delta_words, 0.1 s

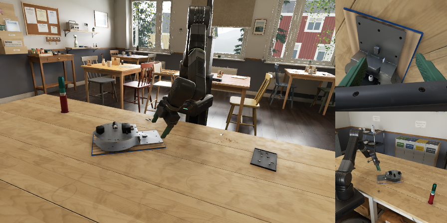R -19 378 828, -38 89 24, 47 42 -78, 87. Base. Camera 1227, 2 34 94, 100 -5 0

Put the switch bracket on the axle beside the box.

R right 51 down 6 away 8 tipaway 5 ccw 8 tipright 4 open 9
